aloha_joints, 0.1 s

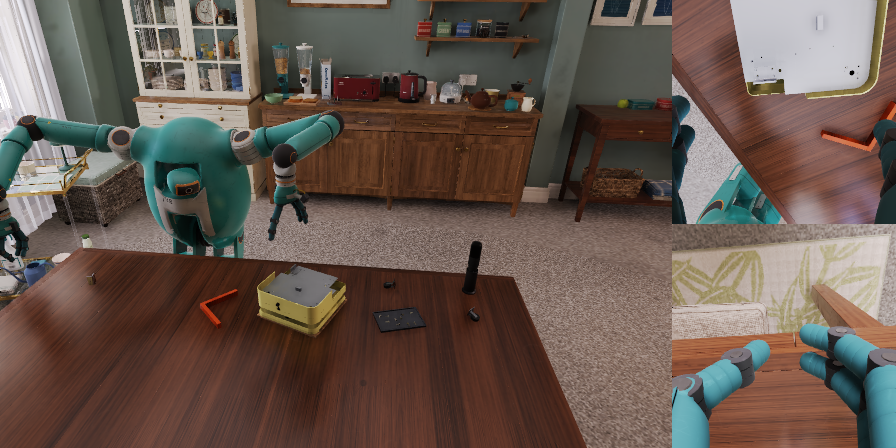R joints 54 103 -74 100 -79 58 10, 341 -542 101, 1 0 -100, -100 2 -1, 21, tips 0 -19 146, 12 19 146, -12 19 147. L joints 78 111 -68 118 -73 84 -4, 332 441 271, 0 0 -100, 87 -50 0, 126, tips 0 75 145, 12 -74 147, -12 -74 147. Torso joints 481. Base. Camera 1554 722 922, -88 -9 -46, -11 99 1
[1.366, 1.938, -1.192, 2.052, -1.271, 1.458, -0.071, 1.00, 0.000, 0.075, 0.145, 0.012, -0.074, 0.147, -0.012, -0.074, 0.147, 0.936, 1.796, -1.290, 1.740, -1.387, 1.019, 0.176, 0.17, 0.000, -0.019, 0.146, 0.012, 0.019, 0.146, -0.012, 0.019, 0.147, 0.481, 0.000, 0.000, 0.000]

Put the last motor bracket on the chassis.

[1.366, 1.938, -1.192, 2.052, -1.270, 1.457, -0.072, 1.00, 0.000, 0.075, 0.145, 0.012, -0.074, 0.147, -0.012, -0.074, 0.147, 0.933, 1.786, -1.273, 1.796, -1.426, 1.023, -0.019, 0.05, 0.000, -0.009, 0.143, 0.012, 0.012, 0.144, -0.012, 0.011, 0.145, 0.481, 0.000, 0.000, 0.000]
